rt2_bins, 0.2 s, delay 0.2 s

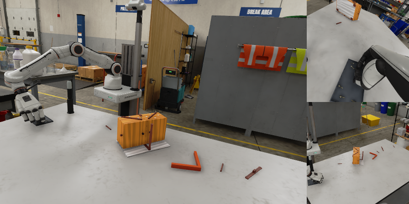R 684 43 4, -24 0 -97, 13 99 -4, 0, tips 24 53 155, 26 80 157, 9 62 104, -14 57 93, -31 55 84. Base. Camera 1132 1136 503, -80 -52 -30, -56 82 10

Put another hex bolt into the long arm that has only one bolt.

0 135 127 130 128 128 128 255 128 128 128 128 128 128 128 128 128 128 128 128 128 128 128 128 128 128
